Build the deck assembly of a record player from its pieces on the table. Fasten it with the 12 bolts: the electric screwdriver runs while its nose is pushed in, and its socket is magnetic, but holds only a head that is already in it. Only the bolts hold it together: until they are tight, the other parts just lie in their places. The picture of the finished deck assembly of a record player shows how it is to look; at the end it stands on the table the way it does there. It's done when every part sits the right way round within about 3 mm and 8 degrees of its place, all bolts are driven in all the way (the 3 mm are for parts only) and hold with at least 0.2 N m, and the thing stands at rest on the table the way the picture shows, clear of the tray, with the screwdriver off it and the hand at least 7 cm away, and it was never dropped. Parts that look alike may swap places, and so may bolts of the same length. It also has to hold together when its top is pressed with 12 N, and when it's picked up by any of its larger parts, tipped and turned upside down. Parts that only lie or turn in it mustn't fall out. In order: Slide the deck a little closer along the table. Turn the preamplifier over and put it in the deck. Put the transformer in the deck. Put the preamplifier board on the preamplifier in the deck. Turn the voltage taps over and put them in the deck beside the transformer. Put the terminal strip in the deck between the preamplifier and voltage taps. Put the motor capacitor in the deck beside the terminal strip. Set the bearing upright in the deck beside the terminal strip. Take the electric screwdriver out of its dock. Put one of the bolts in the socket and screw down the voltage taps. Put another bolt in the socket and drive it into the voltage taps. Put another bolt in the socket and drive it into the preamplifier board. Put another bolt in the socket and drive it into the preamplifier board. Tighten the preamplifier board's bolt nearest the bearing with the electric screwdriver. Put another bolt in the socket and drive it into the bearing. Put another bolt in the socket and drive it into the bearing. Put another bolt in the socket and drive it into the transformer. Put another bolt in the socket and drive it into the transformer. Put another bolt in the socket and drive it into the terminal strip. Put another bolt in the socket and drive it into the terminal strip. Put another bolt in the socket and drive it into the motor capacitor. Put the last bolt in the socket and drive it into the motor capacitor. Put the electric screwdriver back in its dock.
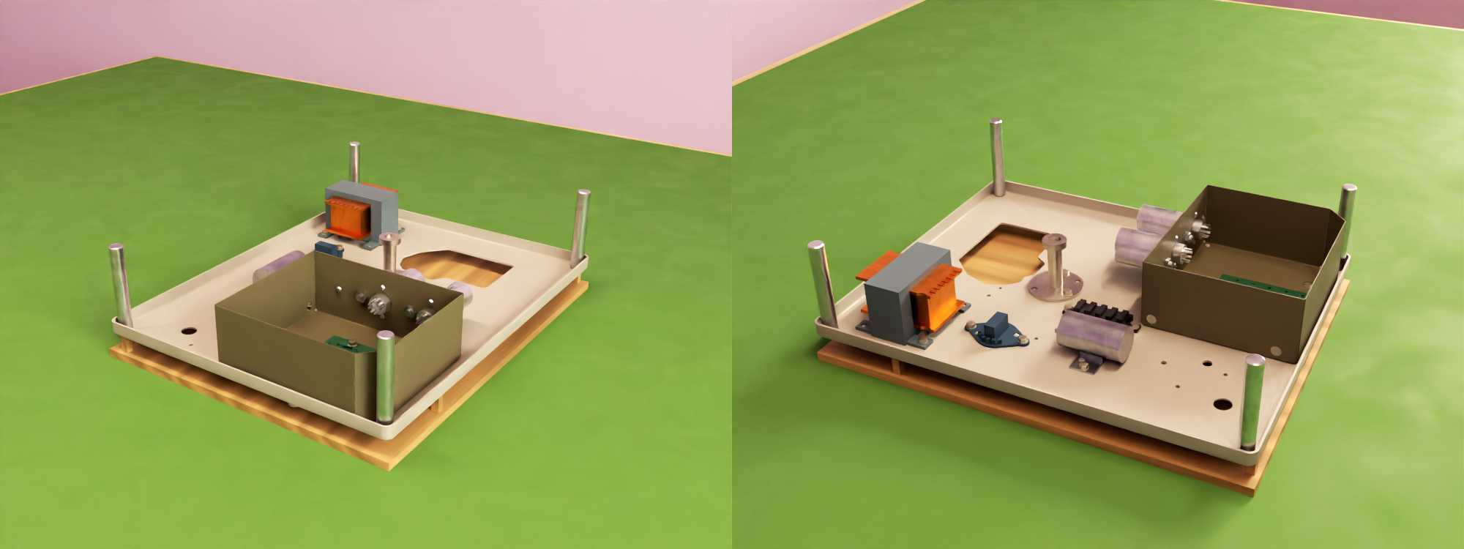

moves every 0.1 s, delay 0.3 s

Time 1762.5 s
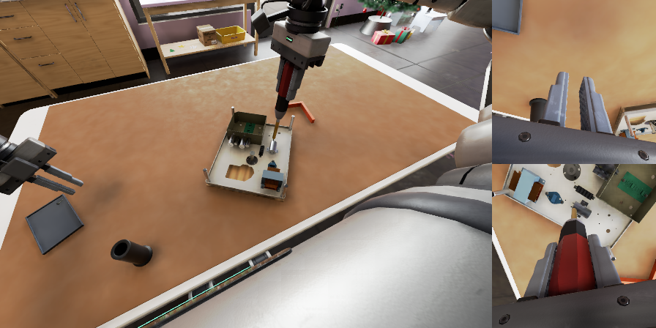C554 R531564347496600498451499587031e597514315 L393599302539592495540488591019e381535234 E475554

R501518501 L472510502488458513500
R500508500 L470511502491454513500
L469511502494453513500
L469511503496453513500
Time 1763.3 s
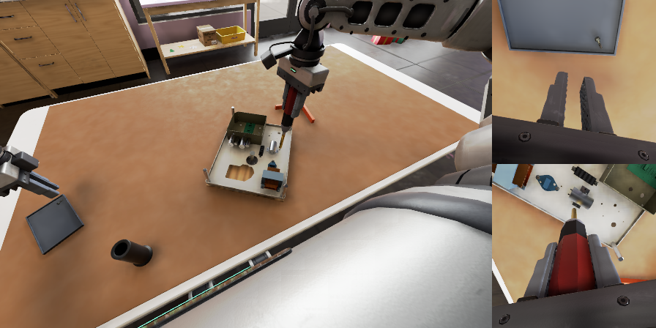C554 R534575348498600499451500587031e599518314 L370608304509600499427507568016e382534237 E475554

L495518500500493503500
L498509500500498501500
hold
hold
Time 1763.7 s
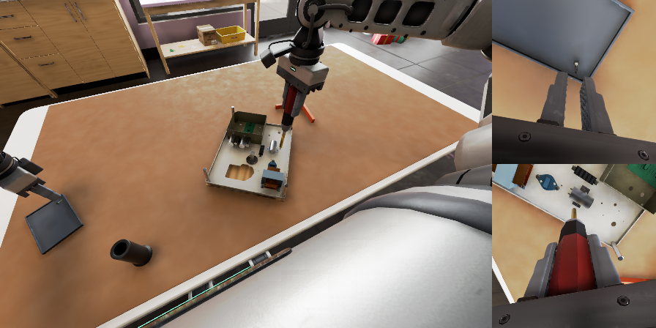C554 R534575348498600499451500587031e598518315 L364616305499600500409500542016e383536239 E475554

hold
hold
hold
hold
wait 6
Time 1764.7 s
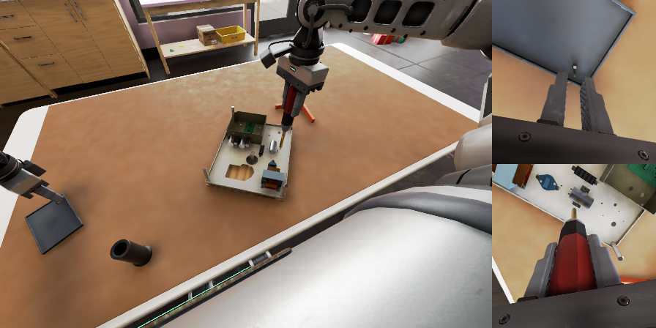C554 R534575348498600499451500587031e598518315 L364616305499600500409499542016e383537239 E475554

hold
hold
hold
hold
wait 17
